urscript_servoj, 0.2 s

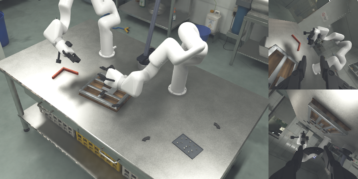R joints 82 -34 -98 138 37 62 14, 438 -254 939, -1 92 -38, -78 -25 -58, 53. L joints 137 -28 -120 137 91 63 -95, 439 2 963, 0 -100 0, -50 0 87, 37. Camera 1370 960 1989, -60 -46 -66, -63 78 3
servoj([1.4301, -0.5852, -1.7120, 2.4148, 0.6424, 1.0777, 0.2501]) # right
rq_move(103) # right
servoj([2.3868, -0.4894, -2.0941, 2.3879, 1.5890, 1.0914, -1.6542]) # left
rq_move(150) # left

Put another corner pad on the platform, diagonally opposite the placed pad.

servoj([1.5346, -0.6576, -1.7286, 2.4519, 0.7624, 1.0083, 0.2434]) # right
rq_move(128) # right
